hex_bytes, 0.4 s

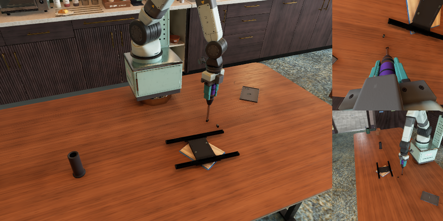R 198 591 917, 0 100 -1, -76 -1 -65, 37. Camera 1505, 0 59 80, 100 1 0

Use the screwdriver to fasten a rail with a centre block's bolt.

8047F6863800800800FFF
